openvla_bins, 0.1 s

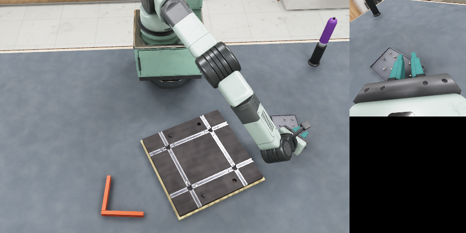R 446 59 1226, 61 -20 76, 70 58 -41, 20. Camera 1071, 0 -58 -81

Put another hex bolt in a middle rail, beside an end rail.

128 128 129 128 128 128 55
